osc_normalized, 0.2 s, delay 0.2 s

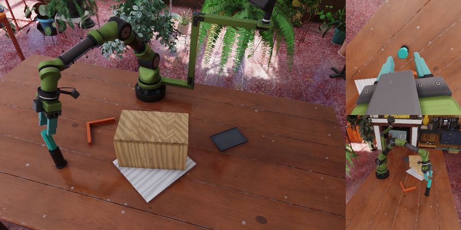R 542 -204 218, 30 -18 -94, -52 -85 0, 54. Camera 1028 377 887, -70 -17 -70, -25 97 2

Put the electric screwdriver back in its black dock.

[-0.001, 0.003, 0.008, 0.000, 0.000, 0.000, -0.15]
